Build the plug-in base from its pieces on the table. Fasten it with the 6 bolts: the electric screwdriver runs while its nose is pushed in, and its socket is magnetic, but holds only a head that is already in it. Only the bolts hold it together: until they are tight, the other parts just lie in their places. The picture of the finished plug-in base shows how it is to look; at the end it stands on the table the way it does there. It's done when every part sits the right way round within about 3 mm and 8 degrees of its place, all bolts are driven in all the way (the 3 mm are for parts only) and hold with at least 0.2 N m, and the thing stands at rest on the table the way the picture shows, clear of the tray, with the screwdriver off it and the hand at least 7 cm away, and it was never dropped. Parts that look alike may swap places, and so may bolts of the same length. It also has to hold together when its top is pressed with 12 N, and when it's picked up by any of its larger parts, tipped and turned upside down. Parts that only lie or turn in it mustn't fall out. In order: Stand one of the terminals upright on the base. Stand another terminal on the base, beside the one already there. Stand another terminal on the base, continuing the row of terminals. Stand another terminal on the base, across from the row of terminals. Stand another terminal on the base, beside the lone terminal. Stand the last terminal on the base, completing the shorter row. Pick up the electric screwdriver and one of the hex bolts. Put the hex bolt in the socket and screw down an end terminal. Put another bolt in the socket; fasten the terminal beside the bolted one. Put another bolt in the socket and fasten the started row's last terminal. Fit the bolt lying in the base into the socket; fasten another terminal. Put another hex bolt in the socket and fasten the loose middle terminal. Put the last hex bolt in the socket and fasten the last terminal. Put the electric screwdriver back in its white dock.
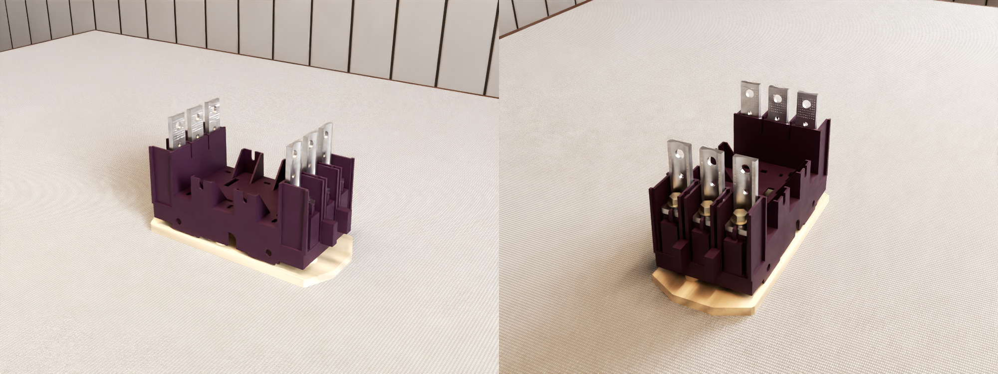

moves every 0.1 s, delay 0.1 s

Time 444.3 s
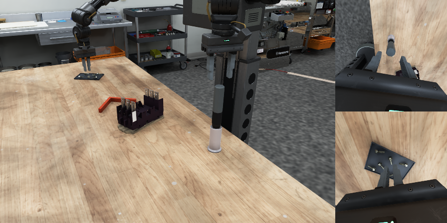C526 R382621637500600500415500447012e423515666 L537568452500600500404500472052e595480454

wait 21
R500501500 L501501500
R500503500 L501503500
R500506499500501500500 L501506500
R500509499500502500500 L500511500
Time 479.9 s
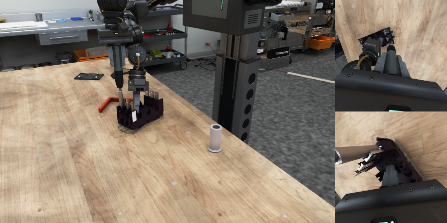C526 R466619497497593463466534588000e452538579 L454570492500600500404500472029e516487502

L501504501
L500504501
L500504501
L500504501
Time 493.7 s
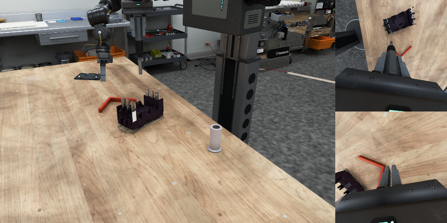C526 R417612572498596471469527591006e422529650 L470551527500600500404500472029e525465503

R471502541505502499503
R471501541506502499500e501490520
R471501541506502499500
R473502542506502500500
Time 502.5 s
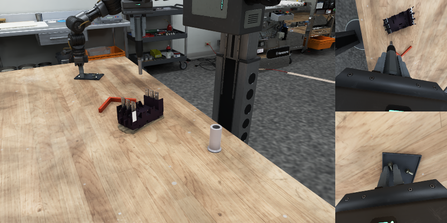C526 R374630635500600500481500598012e423532657 L469551527500600499404500472029e525465503

R501500501500500500488
hold
hold
hold
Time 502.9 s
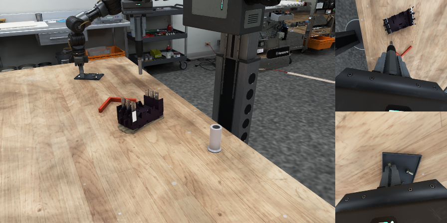C526 R374631635500600500481500598005e423532657 L469551527500600499404500472029e525465503

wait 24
R500498500
R500494499
R503490497499499501500
R507486493498498501500e499487515
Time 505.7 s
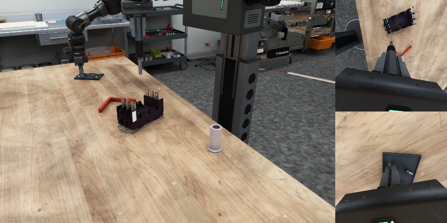C526 R374629635500600500481500598005e423531659 L469551527500600500404500472029e525465503

R512484487495496500500
R519483480492493500500
R526485473490490502500
R531488468488488503500
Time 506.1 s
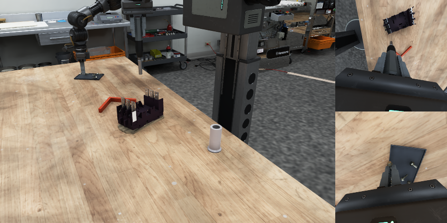C526 R380623628499600492473508596005e425526669 L469551527500600500404500472029e525465503

R535490465486487503500
R537490462485486504500
R538490460484486505500
R538490460484487505500
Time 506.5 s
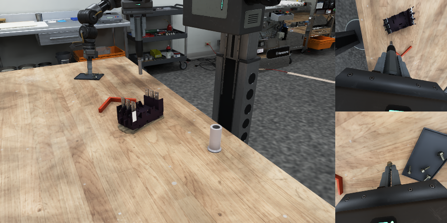C526 R395618613497596472454523586005e428526680 L469551527500600500404500472029e525465503

R538490460485487506500
R538491459485487507500e504504508
R537491459485487508500
R537490460485487509500
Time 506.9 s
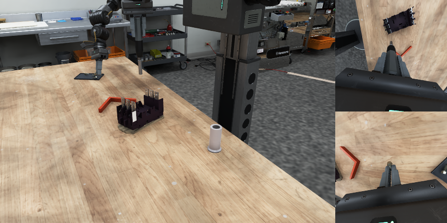C526 R411615596495587451437535569005e430528683 L470551527500600499404500472029e525465503

R537490460485488510500
R538489460485489510500
R537489461485489511500
R537488462485490512500e501517492
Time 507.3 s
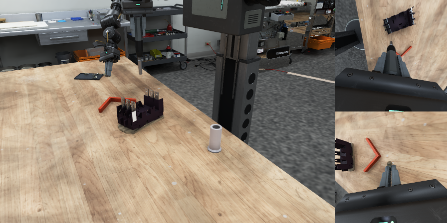C526 R426610579493574433421537549005e431534682 L469551527500600499404500472029e525465503

R537488463485490512500
R536489463486491512500
R537489462486492513500
R537488461485493514500
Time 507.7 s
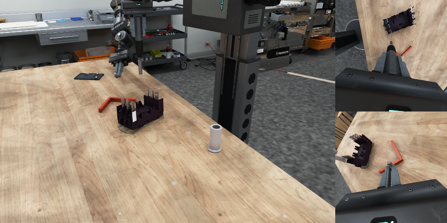C526 R442605563492558419409530530005e432544676 L469551527500600500404500472029e525465503

R537488461485493514500
R535488463486494514500e511538473
R535489463487495514500
R535491464487495514500
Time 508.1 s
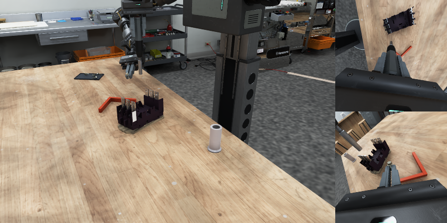C526 R457600547491538408402515516005e436560665 L469551527500600499404500472029e525465503

R531493465489496512500
R523495467491498510500
R515498471494499507500
R508500477496499504500e506509477
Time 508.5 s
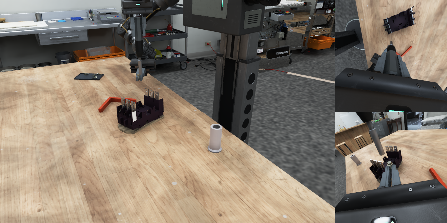C526 R468597532490523403401501510005e444573652 L470551527500600499404500472029e525465503

R503500483
R501501489
R500501494
hold
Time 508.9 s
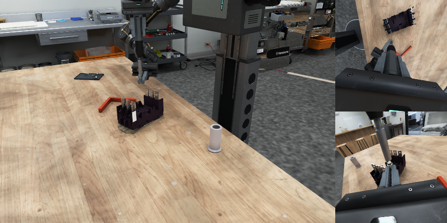C526 R469598525490520402400499510005e444574647 L469551527500600500404500472029e525465503

hold
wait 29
L500500499
L500503496
L501505494
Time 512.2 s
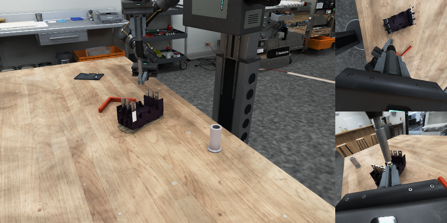C526 R469598525490520403400499509005e444574647 L469552527500600500404500472029e525466502

L501506495
L500506498
R500499500 L500507500
L500507500
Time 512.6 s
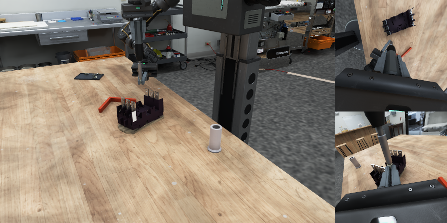C526 R469598525490521403400499510005e444574647 L469554525500600500404500472029e524468501

hold
L501503499
hold
hold
